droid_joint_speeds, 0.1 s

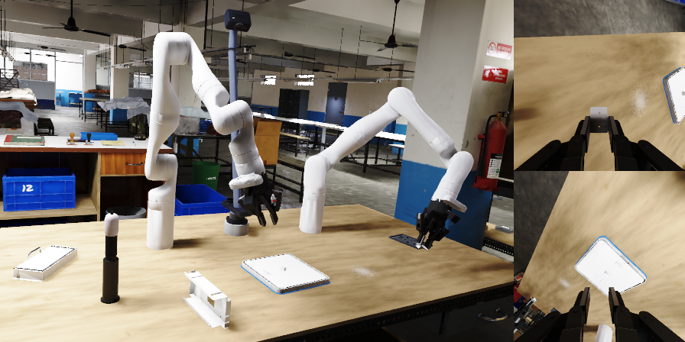R joints -8 24 -22 102 -21 52 -43, 471 -138 216, -1 43 -90, -69 -66 -31, 27. L joints -37 45 -8 86 -25 63 60, 538 460 110, 8 -50 -86, -28 -84 46, 25. Camera 1456 -725 551, -86 47 -18, 47 88 8

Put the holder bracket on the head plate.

[-0.15, 0.32, -0.51, -0.15, -0.19, -0.24, 0.81, 0.73, -0.04, -0.02, -0.42, 0.23, -0.07, -0.08, 0.68, 1.00]
